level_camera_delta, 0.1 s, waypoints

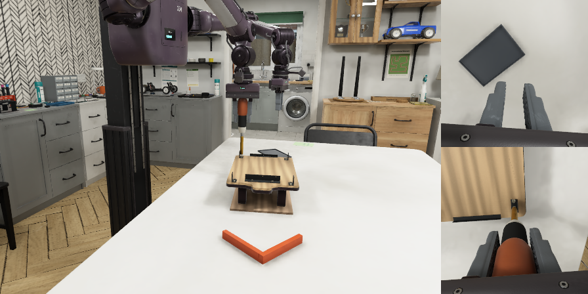R 76 176 1078, 0 100 -1, -99 0 13, 34. L 249 168 1349, -1 100 0, -41 0 -91, 20. Base. Camera 395, 0 25 97, 100 -1 0

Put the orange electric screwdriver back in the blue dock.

R501498500500499500466 L500500500 B500500500
